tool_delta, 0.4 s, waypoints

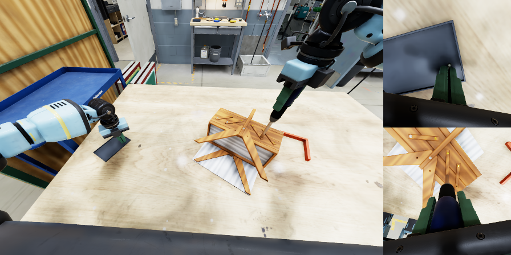R 267 230 300, 0 100 1, 90 0 44, 34. L -354 532 394, 0 100 0, 85 0 52, 2. Base. Head 3 48. Camera 547, 0 74 67, 100 0 0

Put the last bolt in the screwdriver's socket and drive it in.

R500501505500499500490 L500500500500500500498 B500500500
